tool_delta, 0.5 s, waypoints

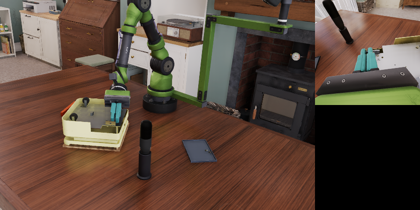R -132 492 995, 2 41 -91, -100 0 -2, 6. Camera 1362, 2 40 92, 100 -5 0

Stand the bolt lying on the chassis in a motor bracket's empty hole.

R494500500500500500494
